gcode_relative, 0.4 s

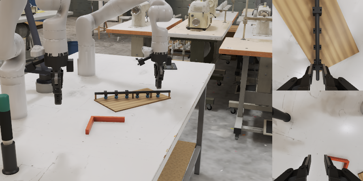R 349 -481 931, 0 -1 -100, -45 89 -1, 34. L 542 72 840, 0 0 -100, -43 90 0, 23. Camera 946 -1486 1326, -30 90 -31, 95 32 1

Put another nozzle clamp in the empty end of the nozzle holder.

T1 G91 G1 X0.1 Y0.1 Z0.0
T2 G91 G1 X-0.7 Y-0.4 Z-1.7 A0.0 B0.2 C0.4 S12.4
